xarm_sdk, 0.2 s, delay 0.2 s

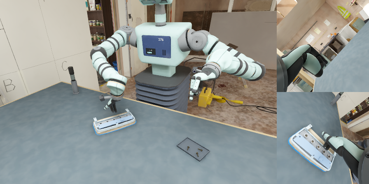R 499 -29 77, 13 19 -97, -57 -79 -23, 0, tips 54 80 67, 19 67 88, 4 71 94. L 521 340 272, 56 -9 -82, -81 14 -57, 0, tips 17 -37 68, 15 -40 104, 5 -37 62. Base. Camera 1032 457 549, -75 -49 -44, -52 85 -4
right.set_servo_cartesian([499.1, -28.6, 77.5, -166.7, 0.5, -35.9])
right.set_gripper_position(0)
right.move_thumb(54.3, 80.5, 67.2)
right.move_index(19.2, 67.4, 88.2)
right.move_middle(3.6, 70.7, 93.8)
left.set_servo_cartesian([520.9, 339.6, 272.1, -145.2, 0.4, -99.5])
left.set_gripper_position(0)
left.move_thumb(17.5, -36.8, 67.5)
left.move_index(14.5, -39.6, 104.4)
left.move_middle(5.0, -36.8, 62.3)
base.move(0.0, 0.0, 0.0)

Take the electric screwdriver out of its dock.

right.set_servo_cartesian([514.6, 19.5, 108.6, -146.3, 7.7, -54.2])
right.move_thumb(53.9, 80.4, 67.5)
right.move_index(19.1, 67.4, 88.0)
right.move_middle(3.6, 70.8, 93.7)
left.set_servo_cartesian([520.9, 339.5, 272.2, -145.2, 0.4, -99.5])
left.move_thumb(17.6, -37.3, 68.2)
left.move_index(14.2, -40.4, 105.0)
left.move_middle(5.0, -36.8, 62.2)
base.move(0.0, 0.1, 0.0)
